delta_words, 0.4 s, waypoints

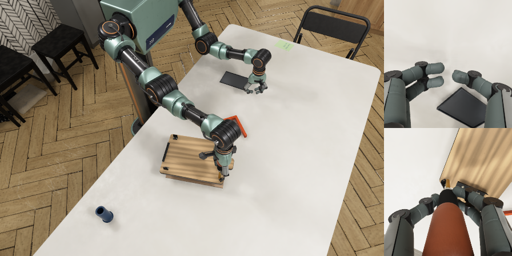R 64 888 415, -2 100 1, -24 -2 97, 18, tips 0 -20 145, 12 15 146, -12 16 146. L 281 1046 920, 0 100 0, -98 0 -18, 11, tips 0 15 130, 12 -13 131, -12 -13 131. Base. Camera 1088, -4 83 56, 100 5 0

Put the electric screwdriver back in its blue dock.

R up 4 tipaway 0 close 14t500531483i500476489m500473486 L left 1 up 1 away 1 tipaway 0 close 1t500499500i500500500m500501500 B500500500
